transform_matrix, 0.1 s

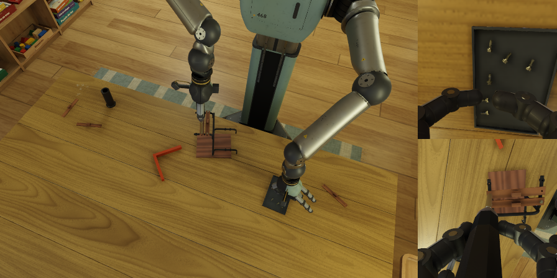R 524 -145 323, 5 -1 -100, -94 -34 -5, 21, tips 0 -22 144, 23 78 145, 0 17 145, -23 78 145. L 593 245 35, 1 12 -99, -10 -99 -12, 9, tips 0 14 129, 23 -103 129, 0 -12 131, -23 -103 129. Base. Camera 1105 111 1143, -50 -19 -85, -36 93 0
right matrix: 0.339 -0.939 0.053 0.524 -0.940 -0.340 -0.006 -0.145 0.024 -0.048 -0.999 0.323; gripper: 0.021; thumb: 0.000 -0.022 0.144; index: 0.023 0.078 0.145; middle: 0.000 0.017 0.145; ring: -0.023 0.078 0.145
left matrix: 0.995 -0.104 0.014 0.593 -0.105 -0.987 0.120 0.245 0.002 -0.121 -0.993 0.035; gripper: 0.009; thumb: 0.000 0.014 0.129; index: 0.023 -0.103 0.129; middle: 0.000 -0.012 0.131; ring: -0.023 -0.103 0.129
base: 0.000 0.000 0.000

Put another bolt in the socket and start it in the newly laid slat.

right matrix: 0.339 -0.939 0.054 0.525 -0.941 -0.340 -0.005 -0.145 0.023 -0.049 -0.999 0.326; gripper: 0.006; thumb: 0.000 -0.002 0.136; middle: 0.000 -0.011 0.131
left matrix: 0.995 -0.104 0.015 0.593 -0.105 -0.987 0.120 0.245 0.002 -0.121 -0.993 0.035
